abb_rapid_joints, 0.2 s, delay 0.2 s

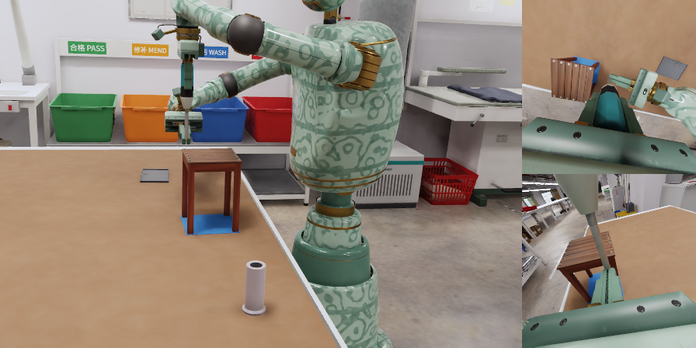R joints 65 35 -75 94 -67 44 -79, 482 17 210, 0 94 -35, 100 0 1, 2. L joints 110 14 -84 84 -121 124 29, 481 30 372, 0 0 -100, 2 -100 0, 34. Torso joints 332. Base. Camera 620 1620 588, -21 -94 -28, -98 21 5
T_ROB_R: MoveAbsJ [64.6,35.5,-75.2,93.7,-67.2,43.6,-79.3], vmax, fine, tool0;
T_ROB_R: g_MoveTo 1.6;
T_ROB_L: MoveAbsJ [110.4,14.1,-84.4,84.3,-121.3,124.4,29.4], vmax, fine, tool0;
T_ROB_L: g_MoveTo 34.0;
Set_torso [331.8];
Set_base [0.0,0.0,0.0];

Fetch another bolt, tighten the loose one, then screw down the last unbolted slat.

T_ROB_R: MoveAbsJ [64.9,37.2,-75.6,94.4,-66.9,43.8,-76.6], vmax, fine, tool0;
T_ROB_R: g_MoveTo 16.7;
T_ROB_L: MoveAbsJ [110.2,14.3,-84.1,84.5,-121.3,124.2,29.5], vmax, fine, tool0;
T_ROB_L: g_MoveTo 0.0;
Set_base [0.0,-0.1,0.0];
